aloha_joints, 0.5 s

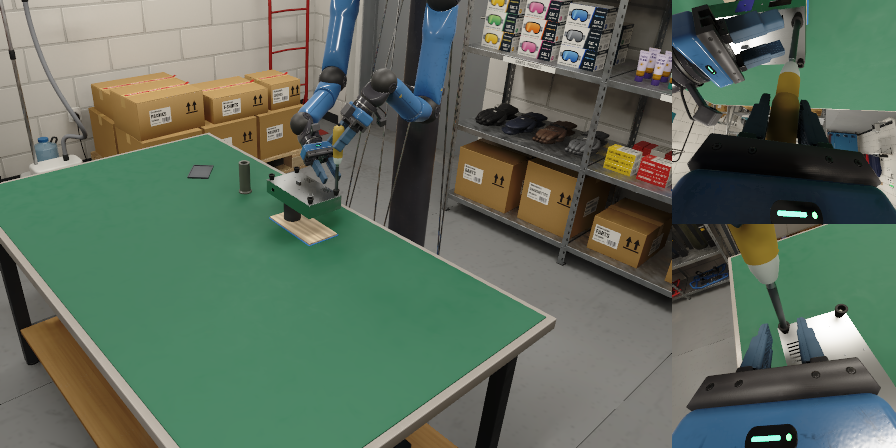R joints -30 17 68 56 -51 109, 513 205 188, 18 86 -48, 98 -20 0, 36. L joints 13 1 124 22 -92 -28, 523 234 310, 58 -24 -78, 37 93 -1, 39. Torso joints 790. Base. Camera 1665 1482 965, -60 -64 -48, -75 67 3
[0.231, 0.012, 2.169, 0.381, -1.602, -0.481, 0.41, -0.529, 0.300, 1.188, 0.984, -0.896, 1.895, 0.39, 0.790, 0.000, 0.000, 0.000]

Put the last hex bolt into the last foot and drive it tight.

[0.230, 0.016, 2.153, 0.380, -1.606, -0.479, 0.00, -0.529, 0.302, 1.185, 0.984, -0.896, 1.895, 0.39, 0.790, 0.000, 0.000, 0.000]
